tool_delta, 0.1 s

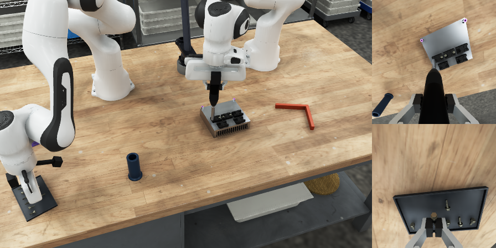R -481 882 664, 0 100 0, 51 0 -86, 3. L 99 714 966, 1 100 0, 100 -1 -4, 34. Camera 917, 0 68 74, 100 0 0

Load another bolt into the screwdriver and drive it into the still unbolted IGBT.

R501499492500500500502 L502501506500500500466
